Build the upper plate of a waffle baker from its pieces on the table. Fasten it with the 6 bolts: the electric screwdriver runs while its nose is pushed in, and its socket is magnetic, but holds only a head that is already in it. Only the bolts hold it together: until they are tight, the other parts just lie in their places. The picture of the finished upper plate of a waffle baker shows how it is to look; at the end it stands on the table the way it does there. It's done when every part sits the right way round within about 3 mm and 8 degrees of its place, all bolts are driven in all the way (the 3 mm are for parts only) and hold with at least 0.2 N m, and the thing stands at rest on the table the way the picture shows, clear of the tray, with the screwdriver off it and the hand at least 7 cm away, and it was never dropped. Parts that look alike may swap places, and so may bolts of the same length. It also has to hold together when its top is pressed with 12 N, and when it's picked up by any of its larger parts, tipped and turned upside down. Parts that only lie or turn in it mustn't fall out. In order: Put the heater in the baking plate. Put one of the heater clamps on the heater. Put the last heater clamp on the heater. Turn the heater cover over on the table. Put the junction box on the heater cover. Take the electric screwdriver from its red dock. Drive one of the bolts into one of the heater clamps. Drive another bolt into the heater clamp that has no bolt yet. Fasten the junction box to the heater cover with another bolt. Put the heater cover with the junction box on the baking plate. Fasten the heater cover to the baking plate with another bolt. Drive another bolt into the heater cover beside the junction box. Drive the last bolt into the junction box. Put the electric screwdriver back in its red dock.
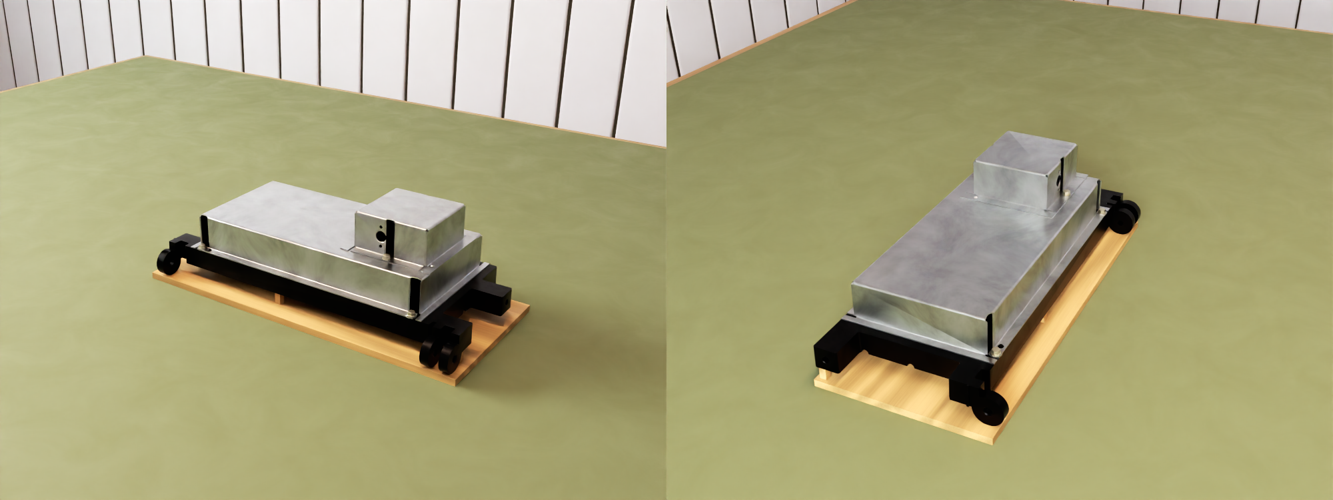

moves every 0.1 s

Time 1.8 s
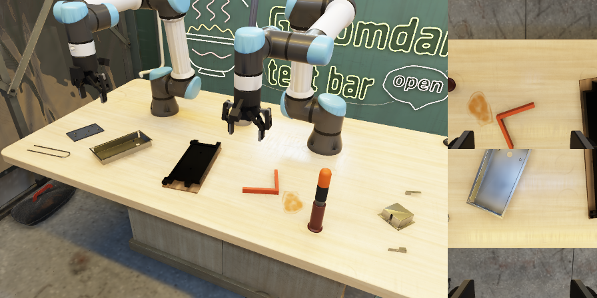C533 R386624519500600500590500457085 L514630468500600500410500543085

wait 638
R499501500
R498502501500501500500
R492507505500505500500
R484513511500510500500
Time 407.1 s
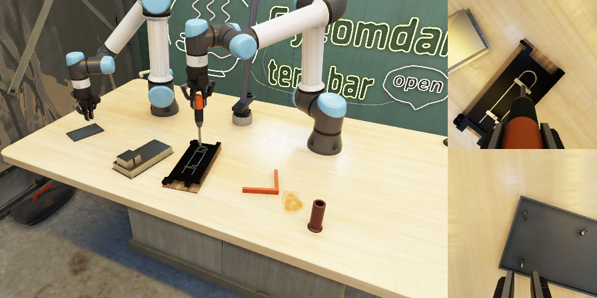C533 R336690615500600500451500413016 L473642547499600501591501542035

hold
hold
hold
hold
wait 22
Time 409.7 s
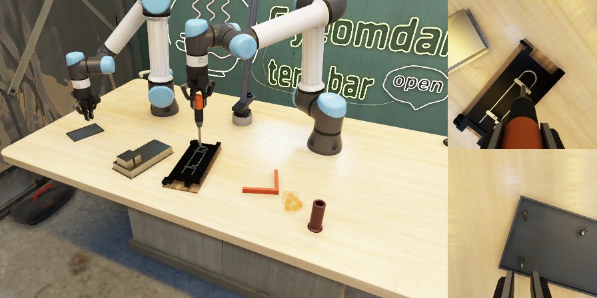C533 R336690615500600500451500413016 L473642547499600501591501542035

hold
hold
hold
hold
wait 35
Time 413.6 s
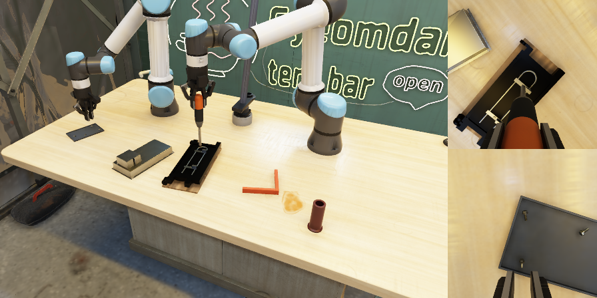C533 R336690615500600500451500413016 L473642547499600501591501542035

hold
hold
hold
hold
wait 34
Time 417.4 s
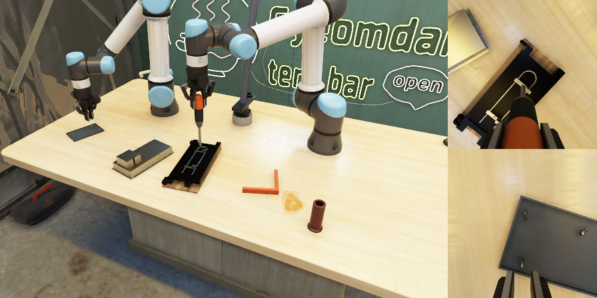C533 R336690615500600500451500413016 L473642547499600501591501542035

R500500500500500500484
R500502500
R500505501
R500510501
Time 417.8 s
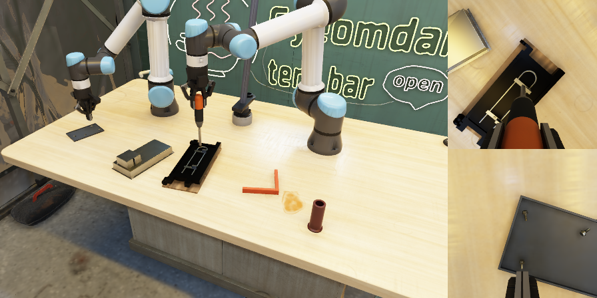C533 R336691615500600500451500413000 L473642547498600501591501542035

R499513501500500501500
R499513500
R500510500
R500506500
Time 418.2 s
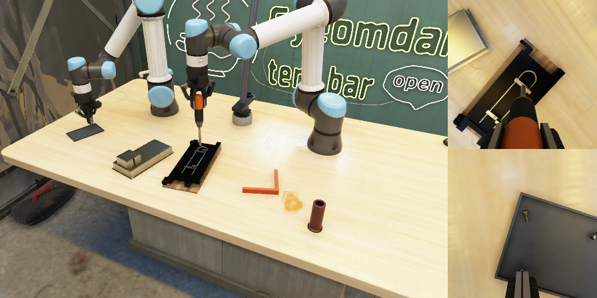C533 R335696615499600500451500413000 L473642547498600501591501542035

R500504500
hold
hold
hold
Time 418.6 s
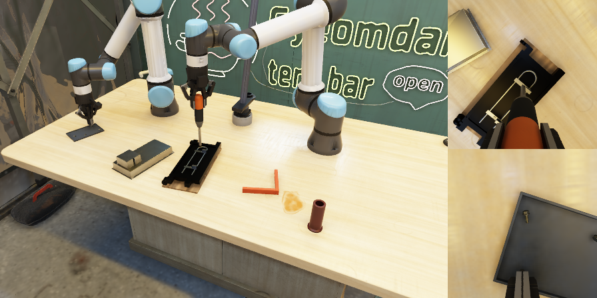C533 R335697615499600500451500413000 L473642547499600501591501542035

hold
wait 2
R500501500
hold
R500501500
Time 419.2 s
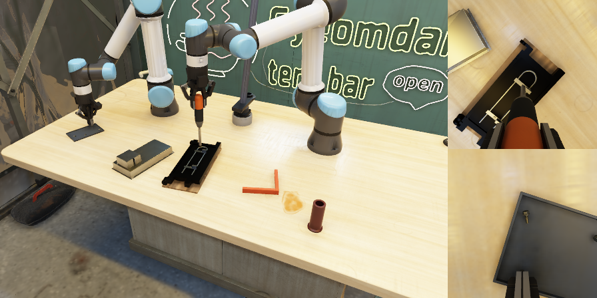C533 R335698615499600500451500413000 L473642547499600501591501542035

R500501499
R502501498
R504501497
R505501496
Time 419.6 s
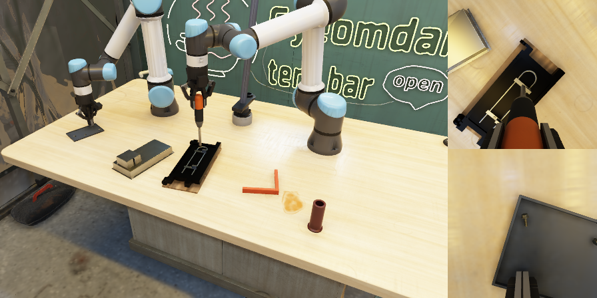C533 R336698614499600500451500413000 L473642547499600501591501542035

R506501495
R506501495
R506501495
R506501495
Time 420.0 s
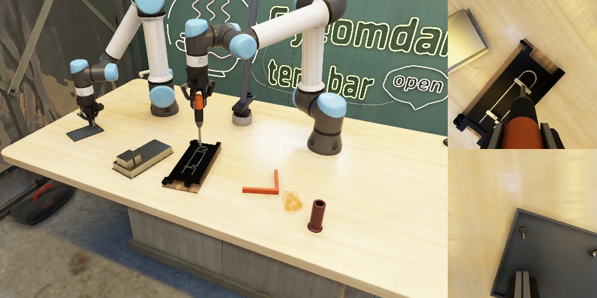C533 R339698612499600500451500413000 L473642547499600501591501542035

R506501495
hold
R502500498
hold
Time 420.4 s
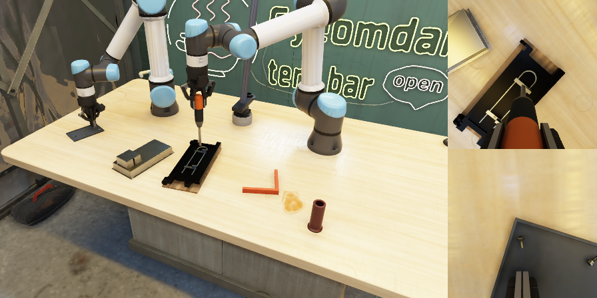C533 R340698611499600500451500413000 L473642547499600501591501542035

hold
hold
hold
hold
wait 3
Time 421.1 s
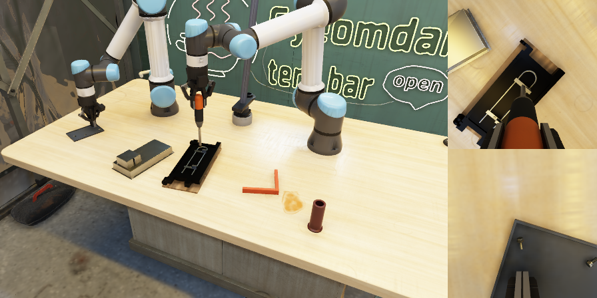C533 R340698611499600500451500413000 L473642547499600501591501542035

hold
hold
hold
hold
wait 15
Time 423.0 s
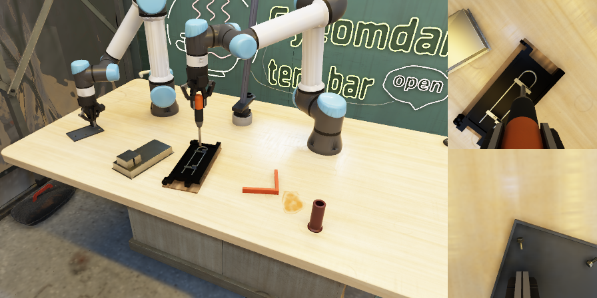C533 R340698611499600500451500413000 L473642547499600501591501542035

hold
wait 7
R500499501
R500498501500500500516
R499492501
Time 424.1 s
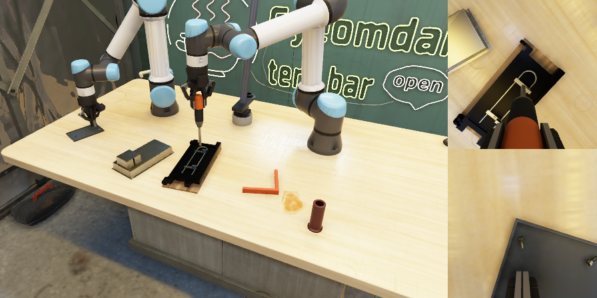C533 R340698611499600500451500413000 L473642547499600501591501542035

R498486502
R495486503
R494491503
R496497503500500499500
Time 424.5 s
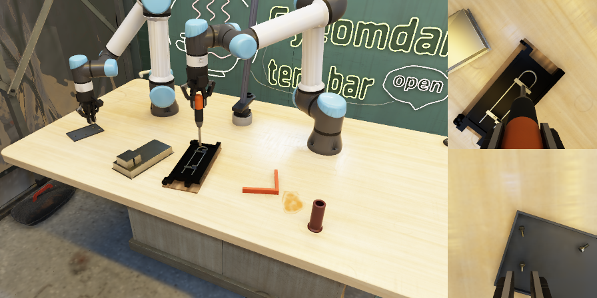C533 R339693612499600500451500413016 L473642547499600501591501542035

R498501502
hold
hold
R500500499
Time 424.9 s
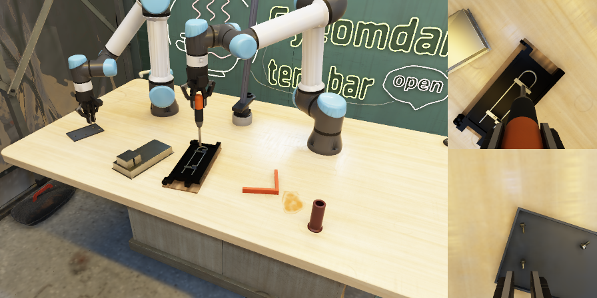C533 R338693613500600500451500413016 L473642547499600501591501542035

hold
R500500500
hold
hold
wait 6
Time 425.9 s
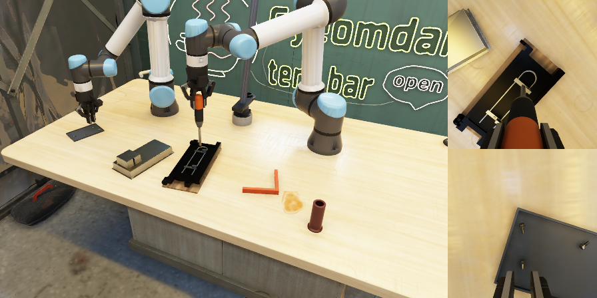C533 R338693613500600500451500413016 L473642547499600501591501542035

hold
hold
hold
hold
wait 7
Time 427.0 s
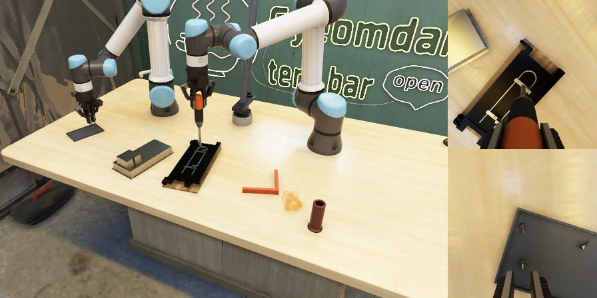C533 R338693613500600500451500413016 L473642547499600501591501542035

hold
hold
hold
hold
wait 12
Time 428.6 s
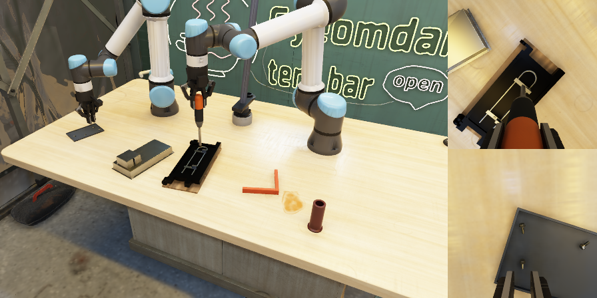C533 R338693613500600500451500413016 L473642547499600501591501542035

hold
hold
hold
hold
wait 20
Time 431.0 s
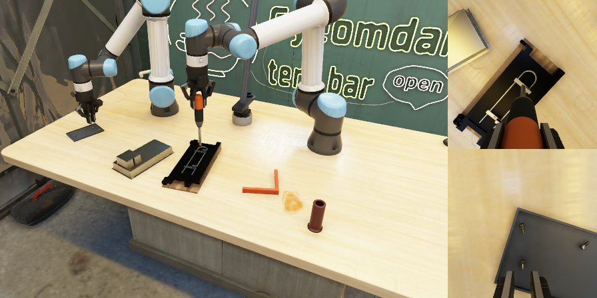C533 R338693613500600500451500413016 L473642547499600501591501542035

hold
hold
hold
hold
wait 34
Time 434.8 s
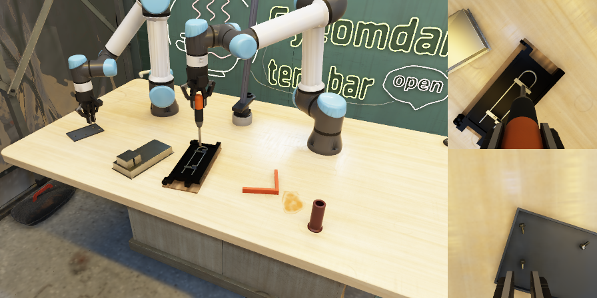C533 R338693613500600500451500413016 L473642547499600501591501542035

hold
hold
hold
hold
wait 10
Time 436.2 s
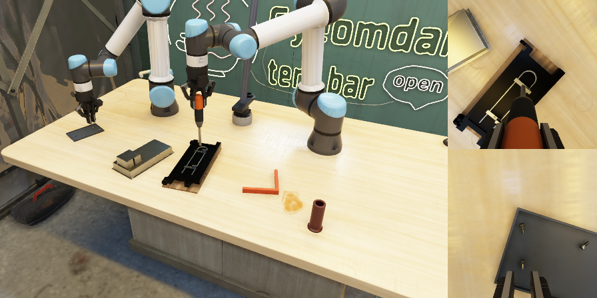C533 R338693613500600500451500413016 L473642547499600501591501542035

hold
hold
hold
hold
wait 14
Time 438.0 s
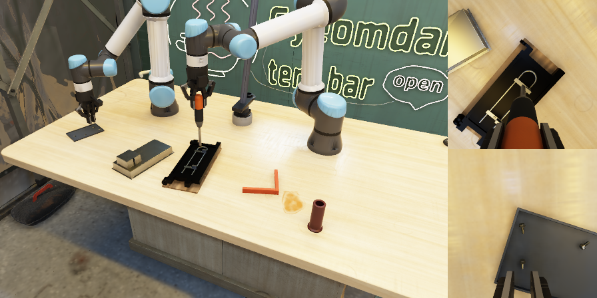C533 R338693613500600500451500413016 L473642547499600501591501542035

hold
hold
hold
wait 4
R500501500500500500495 L500500500
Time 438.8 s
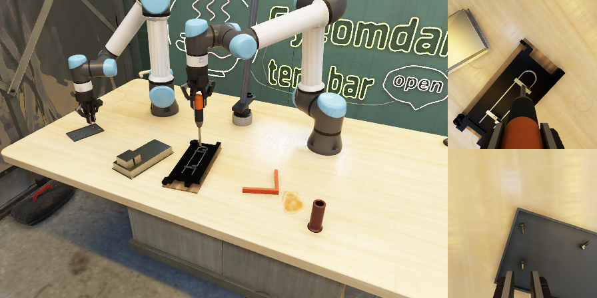C533 R338693613500600500451500413016 L473642547499600501591501542035

R499504501 L500503499
R498508501 L501507498
R497513501 L501511498
R497514502 L500511498
